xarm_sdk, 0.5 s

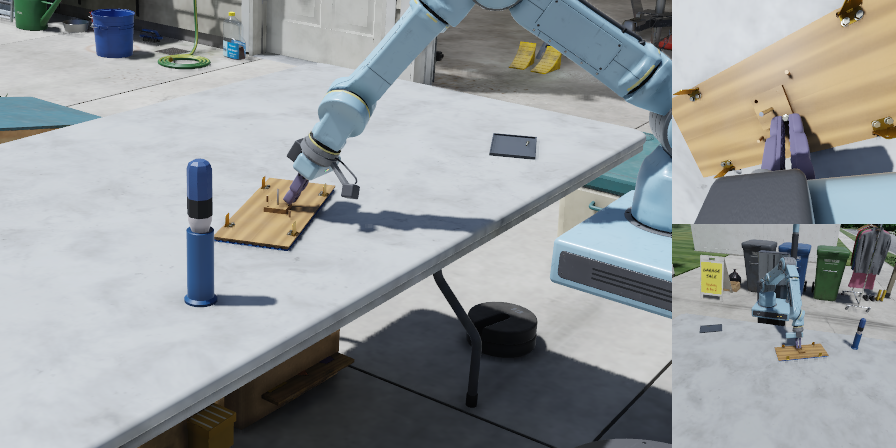R 624 337 34, 44 20 -88, 22 -97 -11, 6. Base. Camera -469 1702 680, 55 -75 -37, -80 -60 4
arm.set_servo_cartesian([624.4, 337.2, 33.5, -172.9, -27.8, 9.4])
arm.set_gripper_position(66)
base.move(0.0, 0.0, 0.0)

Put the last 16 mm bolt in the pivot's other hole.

arm.set_servo_cartesian([624.5, 338.2, 34.5, -172.9, -27.8, 9.4])
arm.set_gripper_position(244)
